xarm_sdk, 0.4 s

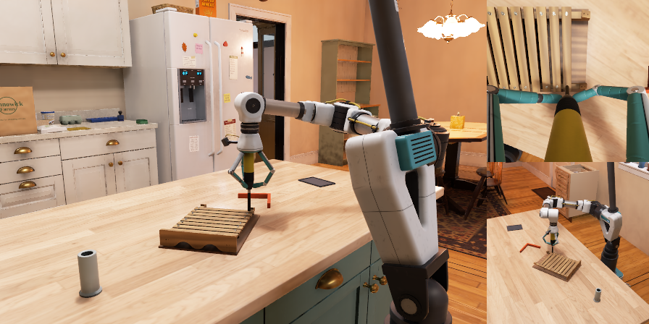R 584 -74 97, 2 -1 -100, 1 -100 1, 19, tips 0 -17 166, 15 7 166, -13 7 165. Base. Camera -248 780 446, 70 -69 -20, -71 -71 -1
arm.set_servo_cartesian([583.9, -74.0, 96.8, 179.6, -1.3, 0.7])
arm.set_gripper_position(92)
arm.move_thumb(0.0, -16.5, 165.6)
arm.move_index(15.1, 7.3, 165.8)
arm.move_middle(-12.6, 7.0, 165.5)
base.move(0.0, 0.0, 0.0)

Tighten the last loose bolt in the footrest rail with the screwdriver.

arm.set_servo_cartesian([583.7, -74.9, 93.6, 179.7, -0.8, 0.2])
arm.set_gripper_position(20)
arm.move_thumb(0.0, 5.0, 150.6)
arm.move_index(-8.2, -8.5, 146.9)
arm.move_middle(10.1, -8.1, 146.5)
base.move(0.0, -0.1, 0.0)
